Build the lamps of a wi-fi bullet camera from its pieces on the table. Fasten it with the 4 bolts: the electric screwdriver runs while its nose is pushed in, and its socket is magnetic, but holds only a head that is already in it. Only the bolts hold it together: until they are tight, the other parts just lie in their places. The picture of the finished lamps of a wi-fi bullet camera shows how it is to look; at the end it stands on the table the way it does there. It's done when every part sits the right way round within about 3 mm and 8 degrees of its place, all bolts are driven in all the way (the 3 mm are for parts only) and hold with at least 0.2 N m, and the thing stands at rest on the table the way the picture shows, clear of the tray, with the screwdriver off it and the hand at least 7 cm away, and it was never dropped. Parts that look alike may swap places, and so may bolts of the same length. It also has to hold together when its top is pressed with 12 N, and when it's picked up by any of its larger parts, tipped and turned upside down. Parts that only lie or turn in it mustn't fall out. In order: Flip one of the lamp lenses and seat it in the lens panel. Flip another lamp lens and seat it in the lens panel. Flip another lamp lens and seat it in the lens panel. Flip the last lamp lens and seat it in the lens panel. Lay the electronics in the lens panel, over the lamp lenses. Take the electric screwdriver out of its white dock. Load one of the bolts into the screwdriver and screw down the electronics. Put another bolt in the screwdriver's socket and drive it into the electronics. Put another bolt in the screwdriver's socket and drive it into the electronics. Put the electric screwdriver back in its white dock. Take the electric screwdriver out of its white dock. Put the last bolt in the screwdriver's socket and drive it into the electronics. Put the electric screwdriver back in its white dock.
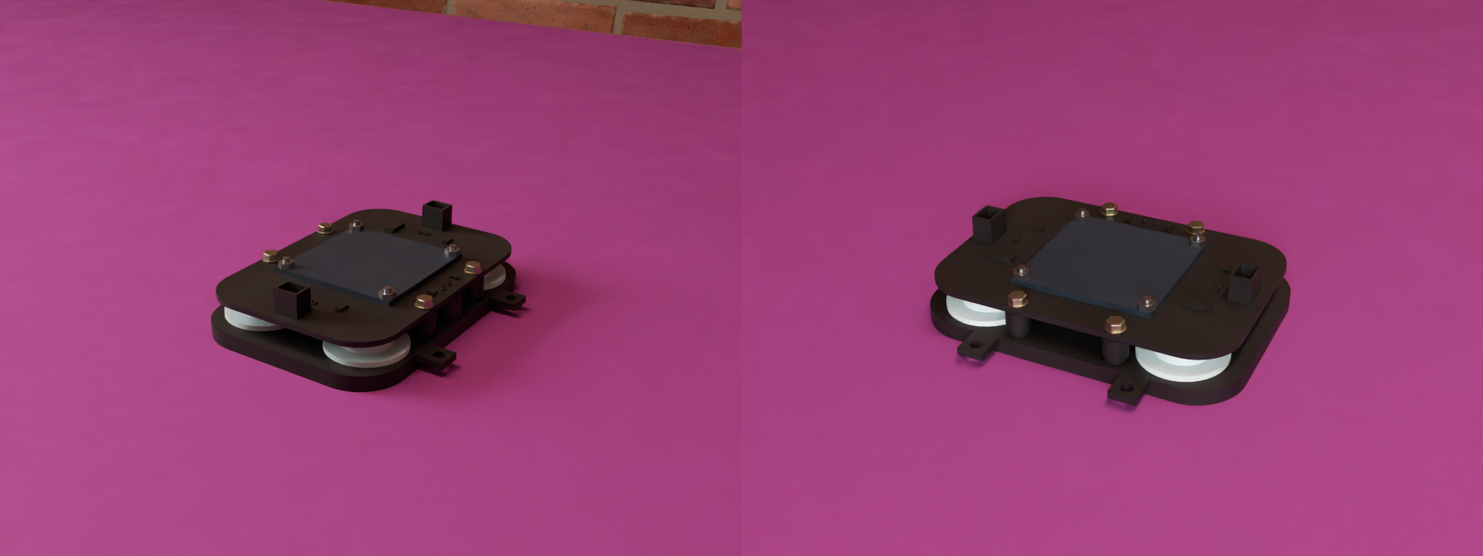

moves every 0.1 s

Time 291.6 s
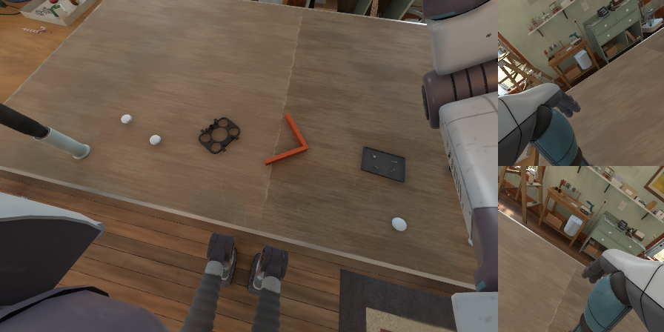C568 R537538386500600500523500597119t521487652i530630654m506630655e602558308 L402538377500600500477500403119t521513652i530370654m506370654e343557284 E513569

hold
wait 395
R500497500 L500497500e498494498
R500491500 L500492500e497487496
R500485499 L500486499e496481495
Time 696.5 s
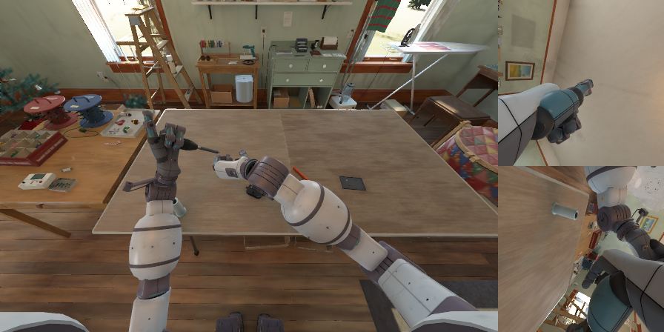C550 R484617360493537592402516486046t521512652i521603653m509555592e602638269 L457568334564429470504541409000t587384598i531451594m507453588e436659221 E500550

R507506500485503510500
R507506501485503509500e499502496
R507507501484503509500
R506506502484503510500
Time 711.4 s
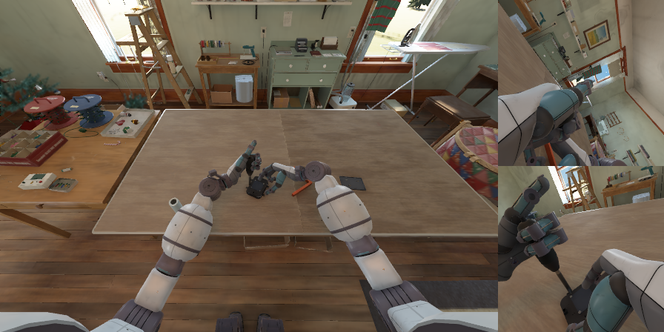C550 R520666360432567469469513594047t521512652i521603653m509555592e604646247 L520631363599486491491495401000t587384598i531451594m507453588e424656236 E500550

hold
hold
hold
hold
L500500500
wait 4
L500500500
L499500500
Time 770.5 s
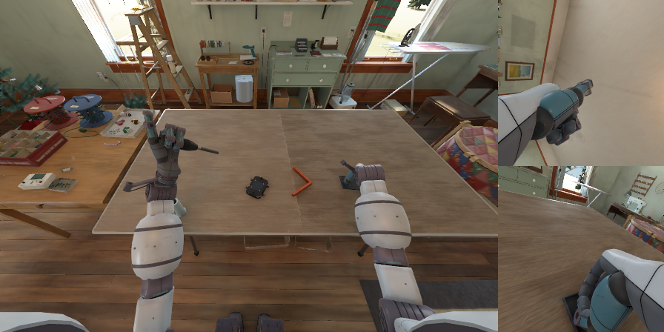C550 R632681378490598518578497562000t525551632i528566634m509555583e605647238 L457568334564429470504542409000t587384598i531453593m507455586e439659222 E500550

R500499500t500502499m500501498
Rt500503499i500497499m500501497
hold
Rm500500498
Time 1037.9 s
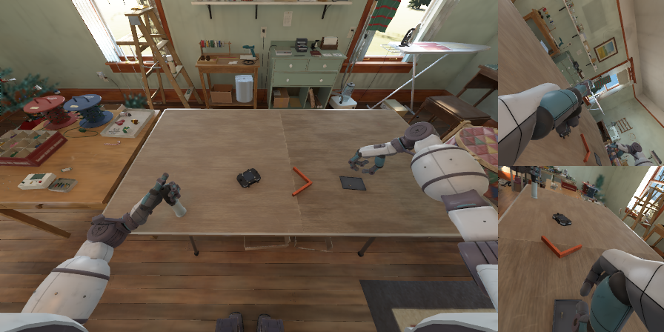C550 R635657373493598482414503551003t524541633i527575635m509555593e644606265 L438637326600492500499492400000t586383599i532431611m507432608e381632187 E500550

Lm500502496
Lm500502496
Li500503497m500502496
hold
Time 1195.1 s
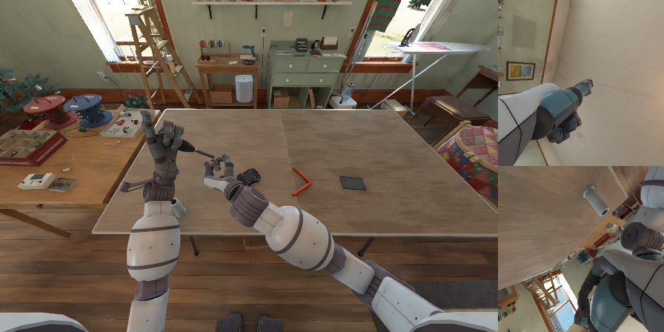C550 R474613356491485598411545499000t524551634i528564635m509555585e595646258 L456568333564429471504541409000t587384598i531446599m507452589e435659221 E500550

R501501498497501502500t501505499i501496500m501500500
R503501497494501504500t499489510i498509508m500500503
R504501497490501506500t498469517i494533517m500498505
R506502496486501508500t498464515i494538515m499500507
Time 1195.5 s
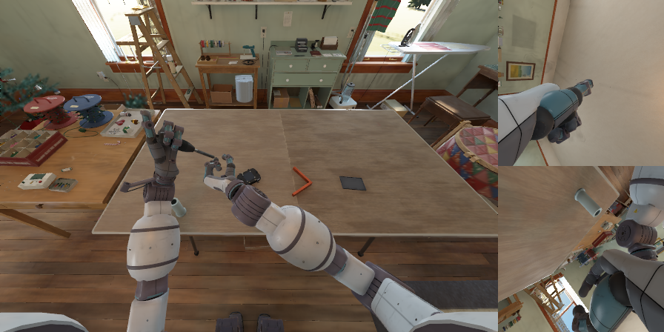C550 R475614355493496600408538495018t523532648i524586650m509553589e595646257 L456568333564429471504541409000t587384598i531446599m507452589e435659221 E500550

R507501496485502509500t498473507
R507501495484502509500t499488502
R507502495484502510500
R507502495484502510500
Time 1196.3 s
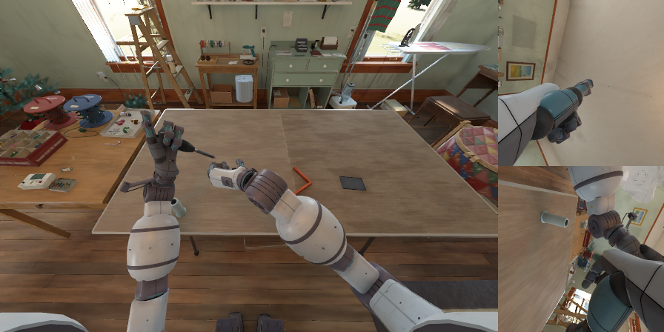C550 R481618351493541591401506489046t521512652i522603653m508555593e594647257 L456568333564429471504541409000t587384598i531446599m507452589e435659221 E500550

R508502497484502510500
R507503497484502510500
R507502497484503510500
R507502497484502510500
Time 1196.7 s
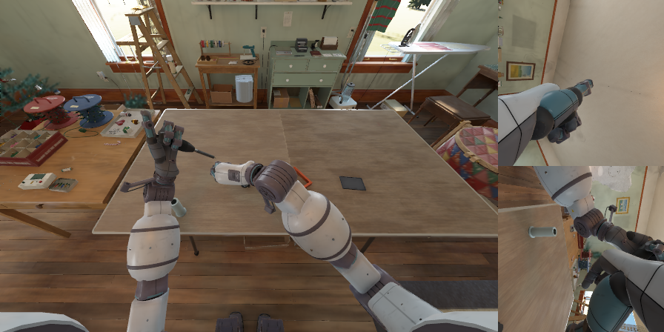C550 R484620349488560579401489493046t521512652i522603653m508555593e594647255 L456568333564429471504541409000t587384598i531446599m507452589e435659221 E500550

R508503497484502509500
R509503497484502509500
R508503497484502510500
R508504497484502510500e499502495
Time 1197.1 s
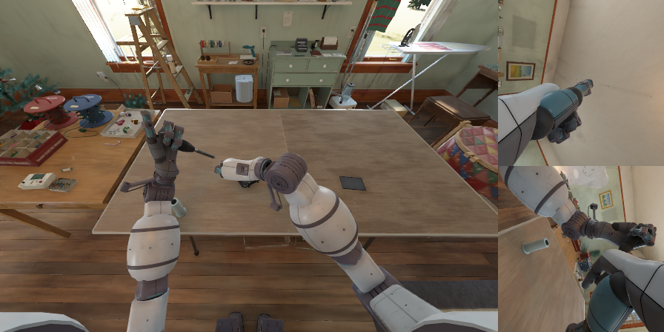C550 R487622347480575563404474500046t521512652i522603653m508555593e595647254 L456568333564429471504541409000t587384598i531446599m507452589e435659221 E500550

R508504497484502509500
R508504498484502509500
R508503498484502510500 L501499500
R508504498484502510500 L503501500
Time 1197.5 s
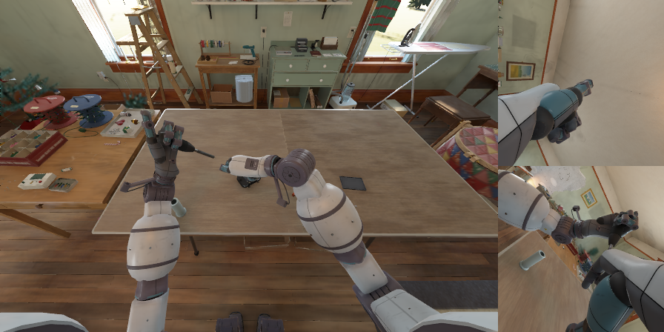C550 R490624345470584544408461511046t522512652i522603653m508555593e595648252 L456568333564429471504541409000t587384598i531446599m507452589e435659221 E500550

R508504498484502510500 L509505500499499503500
R508505498484502510500e497503492 L517510500497498505500
R508506498484502509500 L526516500495497508500
R508505497484502509500 L535520500493495511500
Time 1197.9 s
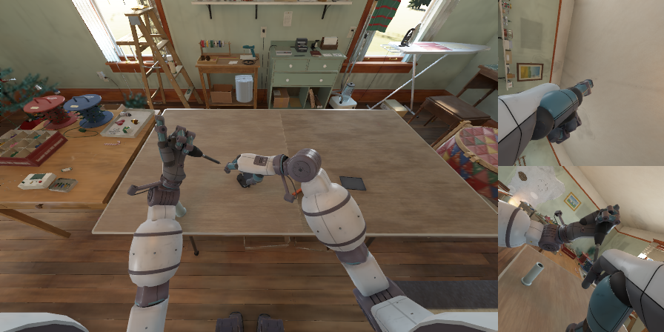C550 R493626343458587525415453524046t521512652i522603653m508555593e595649249 L465574334571433477504536407000t587384598i531446599m507452589e435659217 E500550

R509506497484502510500 L540523501492494513500
R509507498484502510500 L543526502492495513500e488497480
R509508500484503509500 L542526506492495513500e482496488
R509508502484504508500 L538525513493495512500e470495499
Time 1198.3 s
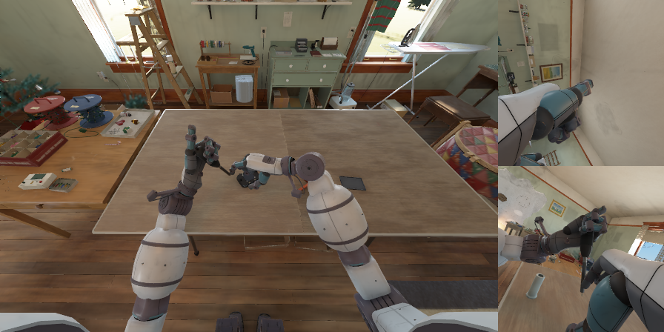C550 R497629342446584506424449539046t522512652i522603653m508555593e594650245 L483585337583445490505525403000t587384598i531446599m507452588e431658210 E500550

R510511508484505506500 L532524522493495511500
R512513515485507504500 L526522531494496510500
R514515521485509502500e495501504 L524521538495497509500e488499531
R514517523484510500500 L523521542495497508500
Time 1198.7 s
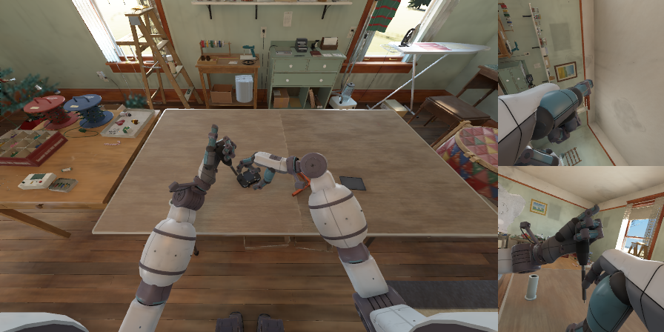C550 R502634348441581492432456558046t521512652i522603653m508555593e593651245 L495595350589455498507518402000t587384598i531446599m507452588e424657218 E500550

R514518524485510500500 L523520543495496508500e491497538
R515519523485511500500 L523519543496496508500
R515518523485511499500 L523519541495496508500
R515517524485510499500 L523519541495496508500
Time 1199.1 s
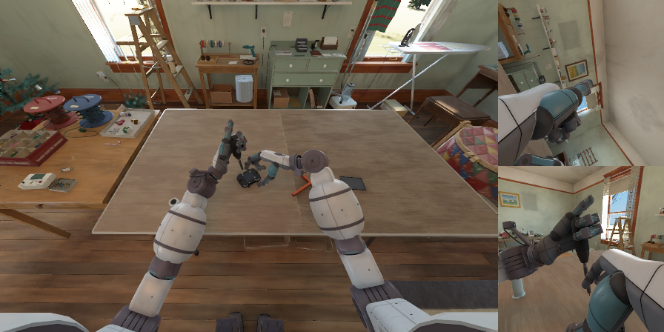C550 R508642358440578483442472577046t522512652i522603653m508555593e592650249 L505604368593463505510512401000t587384598i531446599m507452588e424656234 E500550

R516517525485510499500 L522519541495496508500e489491540
R516519525485511499500 L522520542495497508500
R516518525486511500500 L520521539496497508500
R514517523486511500500e494498512 L518522533496497507500
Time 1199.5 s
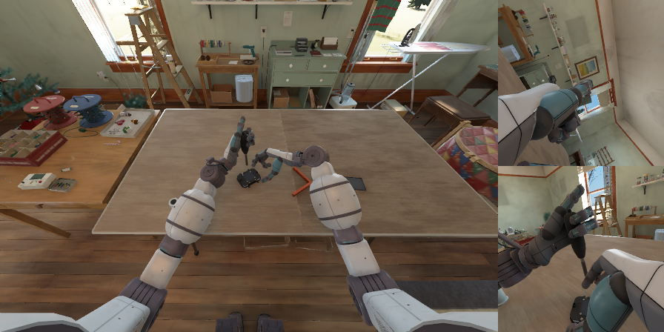C550 R515650368436573475455491589046t521512652i522603653m508555593e591649254 L515614385596472510512507401000t587384598i531446599m507452588e424653249 E500550

R514518523486510499500 L513523523497497506500
R513520523486510499500 L508523513
R512522520488509499500 L503523506
R510524514491506499500 L500519503499499502500
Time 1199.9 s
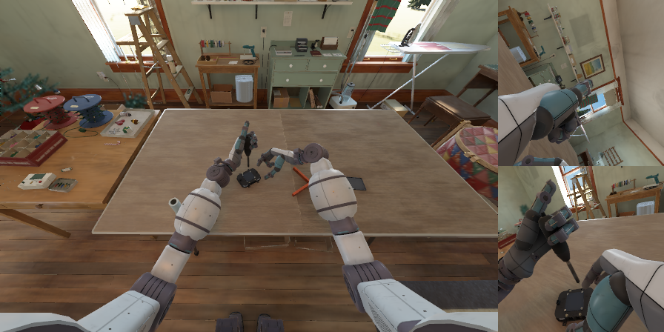C550 R520659377433567469467510594046t522512652i522603653m508555593e589647261 L517624390596475512514506401000t587384598i531446599m507452588e431653252 E500550

R507523508495504499500 L499512501
R504519504 L498506500
R501514500
R500507499
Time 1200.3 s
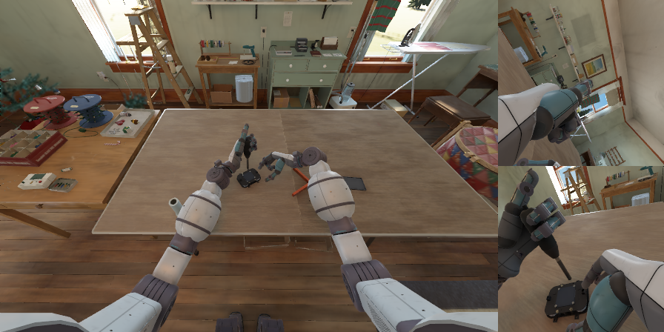C550 R521666378432567468469513594046t521512652i522603653m508555593e588647261 L517627391596476513514505401000t587384598i531446599m507452588e432654251 E500550

R500502499 L501499500
hold
hold
R500500500
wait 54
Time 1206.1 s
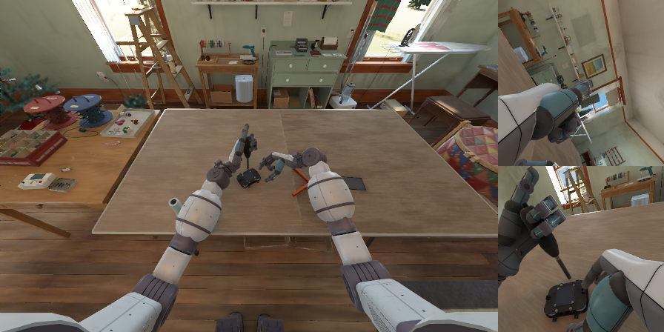C550 R521667378432567469469513594046t521512652i522603653m508555593e588647261 L517627391596476513514505401000t587384598i531446599m507452588e432654251 E500550

hold
hold
hold
hold
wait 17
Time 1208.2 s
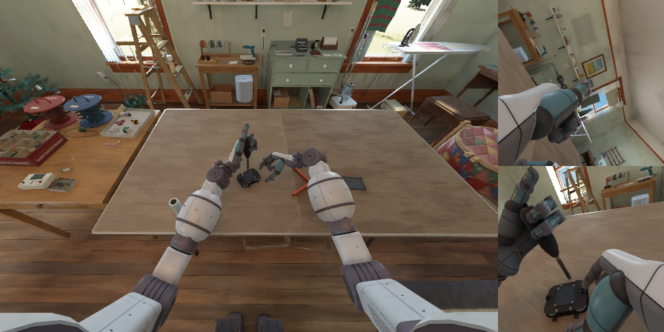C550 R521667378432567469469513594046t521512652i522603653m508555593e588647261 L517627391596476513514505401000t587384598i531446599m507452588e432654251 E500550

hold
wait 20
L500501500
L501504500
L501506500
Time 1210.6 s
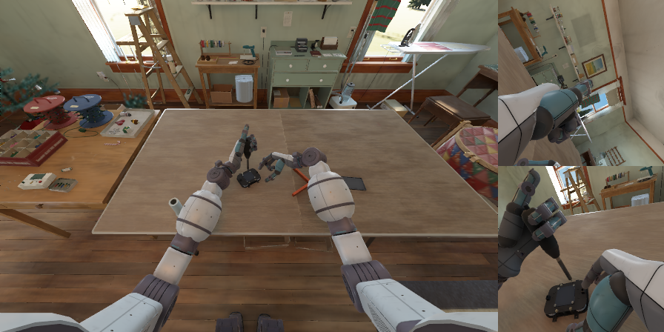C550 R521667378433567469469513594046t522512652i522603653m508555593e588647261 L517628391596476513514505401000t587384598i531446599m507452588e433654251 E500550

L501505500
L501502500
hold
L500500500
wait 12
L499500499
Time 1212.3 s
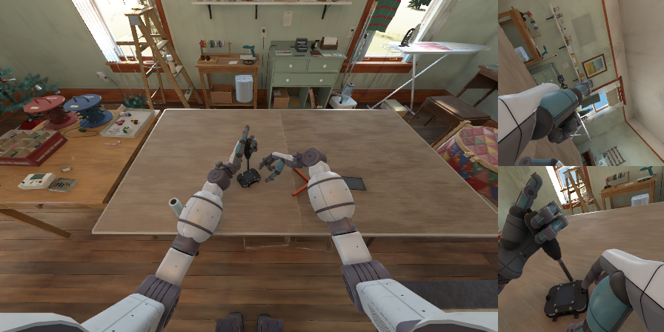C550 R521667378432567469469513594046t521512652i522603653m508555593e588647261 L517629391596476513514505401000t587384598i531446599m507453588e434654251 E500550

L499501499
hold
L500501500
hold
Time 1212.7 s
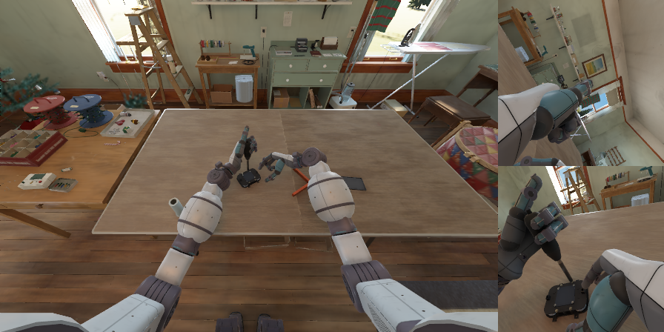C550 R521667378433567469469513594046t522512652i522603653m508555593e588647261 L517630391596476513514505401000t587384598i531446599m507453588e434655251 E500550

hold
L500500499
L500501499
L501501500
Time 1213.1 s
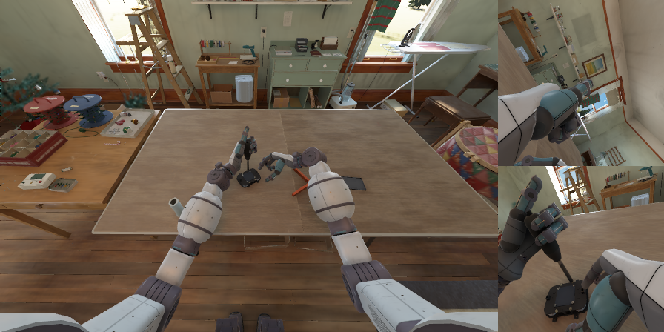C550 R521667378433567469469513594046t522512652i522603653m508555593e588647261 L517630390596476513514505401000t587384598i531446599m507452588e435655250 E500550

L501501500
L501501501
L500501501
hold
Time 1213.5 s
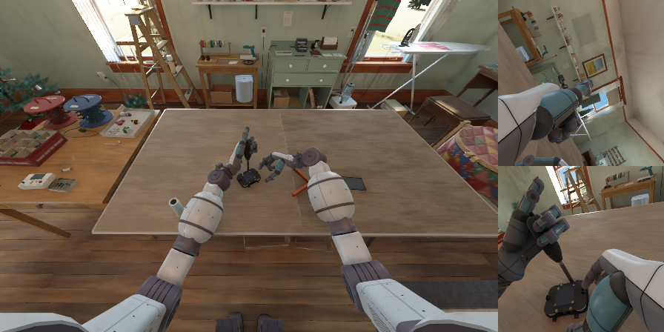C550 R521667378433567469469513594046t522512652i522603653m508555593e588647261 L517631391596476513514505401000t587384598i531446599m507453588e435655250 E500550

L499500500
L499500500500500501500
L499501499
L500501498
hold
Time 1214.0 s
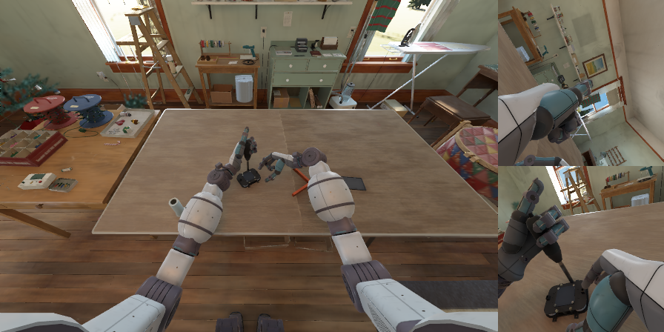C550 R521667378432567469469513594046t521512652i522603653m508555593e588647261 L517631391596477513514505401000t587384598i531446599m507453588e435655250 E500550

L501501499
L501500500
L501500501
L500500502
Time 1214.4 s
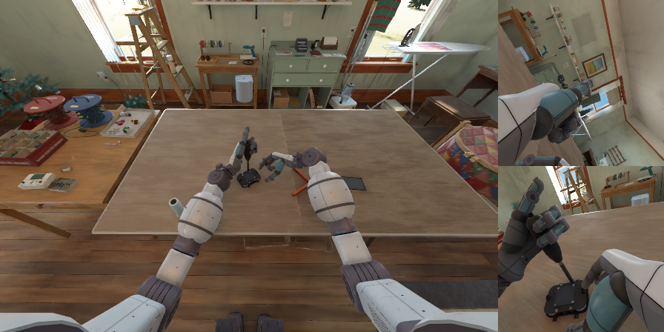C550 R521667378432567469469513594046t521512652i522603653m508555593e588647261 L518631391597477512514506401000t587384598i531446599m507453588e435655250 E500550

L499500502
hold
L499500499
hold
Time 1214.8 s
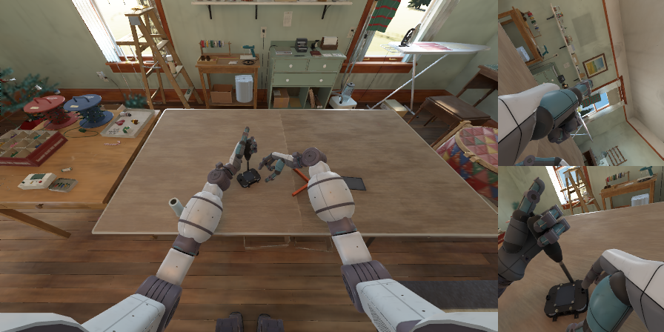C550 R521667378432567469469513594046t521512652i522603653m508555593e588647261 L517631391597477513514505401000t587384598i531446599m507453588e435655251 E500550

hold
hold
L500499500
hold
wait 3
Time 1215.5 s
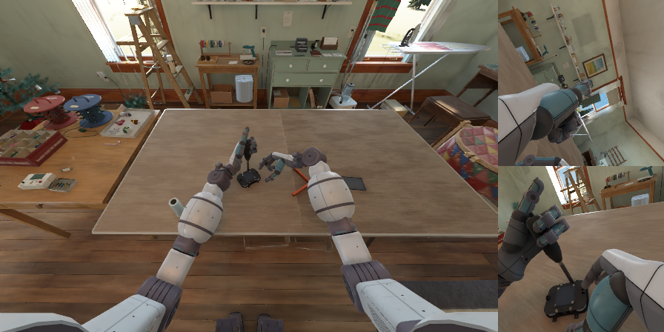C550 R521667378432567469469513594046t522512652i522603653m508555593e588647261 L517631391596477513514505401000t587384598i531446599m507453588e435655250 E500550

Le565507485
hold
Lm500499494
hold
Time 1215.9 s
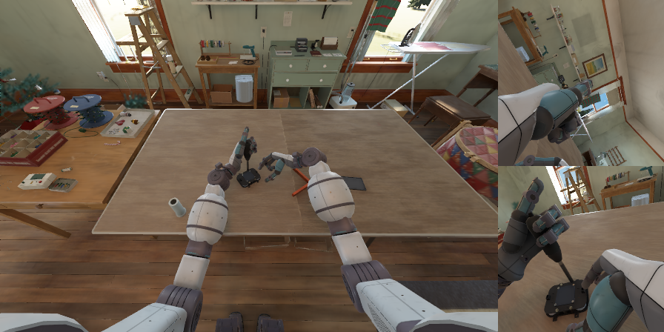C550 R521667378432567469469513594046t521512652i522603653m508555593e587647261 L517631391596477512514506401000t587384598i531446599m507453588e451657246 E500550

hold
hold
hold
hold
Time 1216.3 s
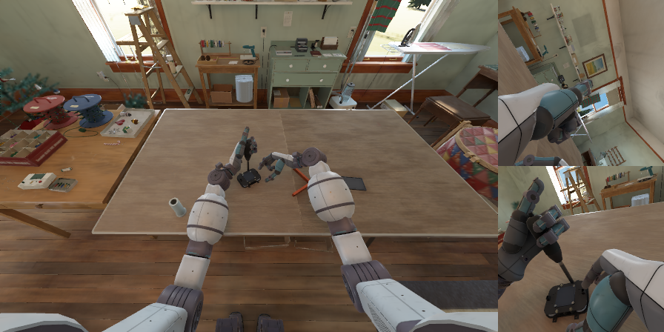C550 R521666378433567469469513594046t522512652i522603653m508555593e588647261 L517631391596476513514505401000t587384598i531446599m507453588e452656246 E500550

hold
hold
hold
hold
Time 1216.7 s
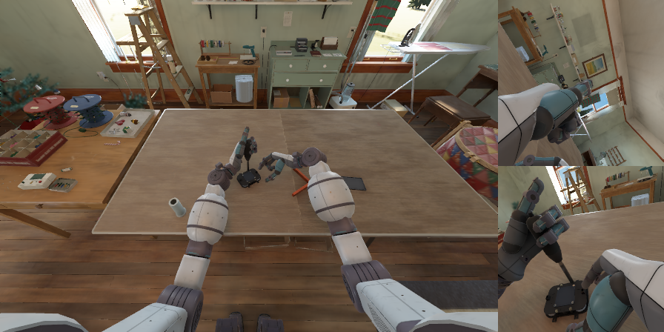C550 R521667378433567469469513594046t521512652i522603653m508555593e588647261 L517631391596476513514505401000t587384598i531446599m507453588e452656246 E500550

hold
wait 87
L500500500
L500501500e494500501
L500502500e490500501
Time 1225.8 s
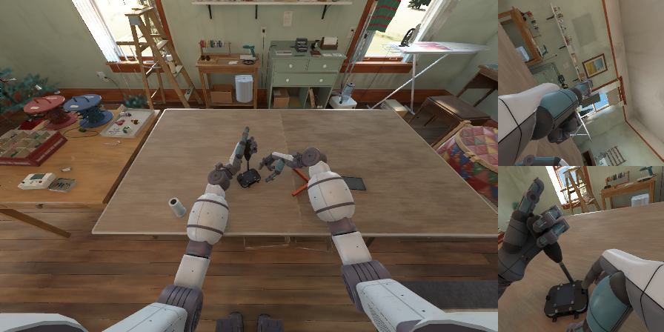C550 R521667378432567469469513594046t522512652i522603653m508555593e588647261 L517631391596476513514505401000t587384598i531446599m507453588e451656247 E500550

L500504500e489500501
L500507501e491499501
L499508501e492499501
L499507500e492500500
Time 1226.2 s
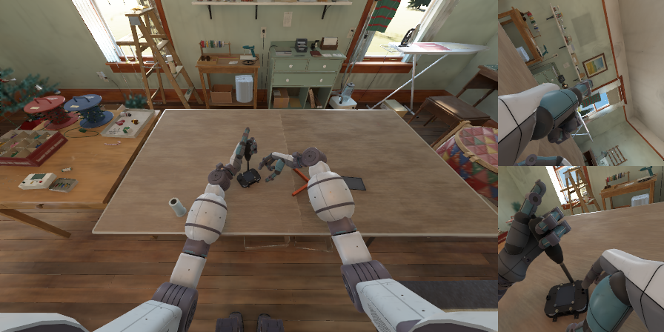C550 R521667379432567469469513594046t522512652i522603653m508555593e588647261 L518632391597477512514506401000t587384598i531446599m507453588e447656248 E500550

L498508500e493501500
L498509501e494500501
L498510502499500499500e495500501
Le497500500
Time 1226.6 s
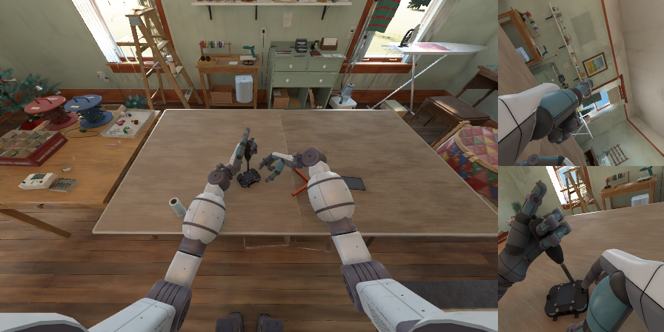C550 R521667379432567469469513594046t522512652i522603653m508555593e588647262 L518633392597479512514506401000t587384598i531446599m507453588e442656250 E500550

L497510501i500501494e498501499
Le500501498
L497510501e504501497
L498511501
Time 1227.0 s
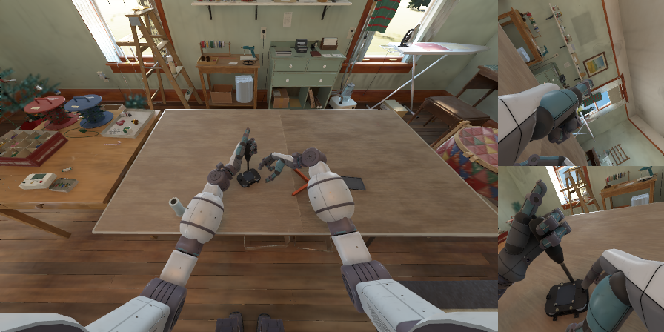C550 R521667379432567469469513594046t521512652i522603653m508555593e588647262 L518633391597480513514506401000t588384598i531446599m507453589e438655250 E500550

Le510502496
L497511501
L497511501
hold
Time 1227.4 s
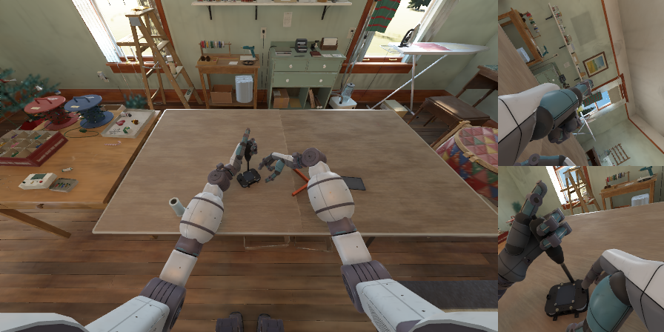C550 R521667379432567469469513594046t522512652i522603653m508555593e588647262 L518634391597480513514506401000t588384598i531446599m507453589e438655251 E500550

L497511501
hold
hold
L497511502
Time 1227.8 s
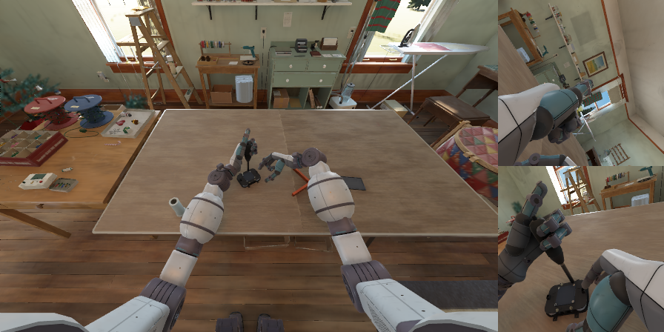C550 R521667379432567469469513594046t522512652i522603653m508555593e588647262 L518634391597480512514506401000t588384598i531446599m507453589e438655250 E500550

hold
hold
hold
hold
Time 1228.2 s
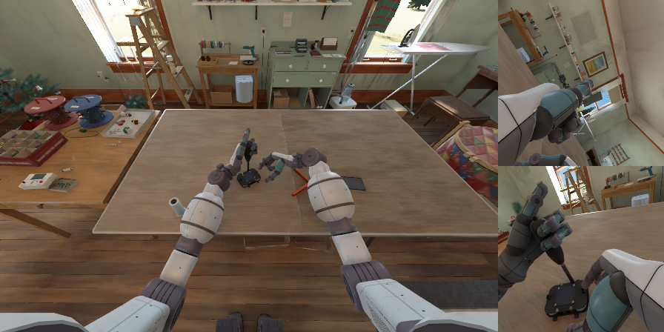C550 R521667379432567469469513594046t521512652i522603653m508555593e588647262 L518634391597480513514506401000t588384598i531446599m507453589e438655250 E500550

hold
hold
hold
hold
